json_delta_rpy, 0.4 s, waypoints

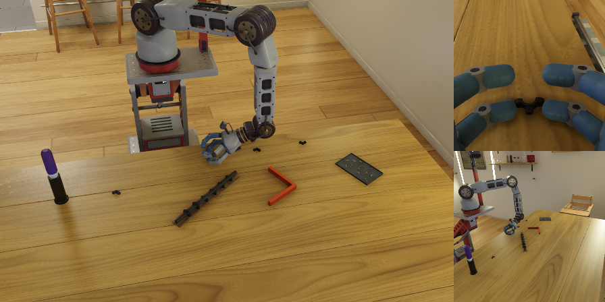R 527 117 25, -7 -89 -44, -100 8 0, 22, tips 18 -19 131, 18 19 130, -18 19 131, -18 -20 131. Base. Camera 1806 -79 1125, -75 17 -64, 21 98 1

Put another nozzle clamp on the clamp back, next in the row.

{"arm": {"position": {"x": 13.2, "y": -4.6, "z": 21.5}, "rotation": {"roll": 5.7, "pitch": -8.0, "yaw": -9.3}, "thumb": {"thumb_x": 0.0, "thumb_y": 0.1, "thumb_z": 0.0}, "index": {"index_x": 0.0, "index_y": 0.4, "index_z": 0.5}, "middle": {"middle_x": 0.0, "middle_y": -2.3, "middle_z": -0.9}, "ring": {"ring_x": 0.0, "ring_y": 3.0, "ring_z": -1.0}}}
